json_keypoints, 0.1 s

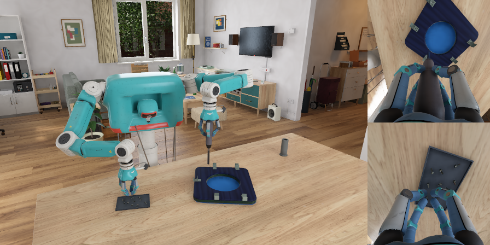R 430 -159 45, 0 0 -100, 79 -61 0, 14, tips 0 -14 123, 13 0 123, 0 14 124, -13 0 123. L 412 237 267, 0 -1 -100, 49 87 -1, 22, tips 0 17 122, 18 0 123, 0 -18 123, -18 0 123. Base. Camera 1447 -210 703, -91 28 -32, 30 95 -2
{"right": {"points": [429.6, -158.8, 165.3, 416.1, -148.3, 45.3, 443.1, -169.4, 45.3], "thumb": [0.0, -13.6, 122.9], "index": [13.5, 0.0, 123.1], "middle": [0.0, 14.1, 123.5], "ring": [-13.2, 0.0, 122.9]}, "left": {"points": [411.9, 237.8, 386.7, 422.0, 255.6, 266.6, 401.4, 218.7, 266.8], "thumb": [0.0, 17.4, 122.4], "index": [18.1, 0.0, 122.5], "middle": [0.0, -18.3, 122.7], "ring": [-17.9, 0.0, 122.5]}, "base": [0.0, 0.0, 0.000]}

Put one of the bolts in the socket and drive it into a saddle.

{"right": {"points": [429.3, -158.9, 165.4, 416.0, -148.5, 45.4, 442.7, -169.3, 45.4], "thumb": [0.0, -14.2, 122.6], "index": [12.7, 0.0, 122.6], "middle": [0.0, 14.0, 123.5], "ring": [-12.8, 0.0, 122.4]}, "left": {"points": [419.5, 201.7, 384.8, 425.2, 213.3, 264.7, 413.2, 188.8, 264.9], "thumb": [0.0, -13.8, 97.9], "index": [-23.9, -2.0, 83.5], "middle": [-1.0, 24.5, 80.8], "ring": [24.0, -2.0, 83.5]}}
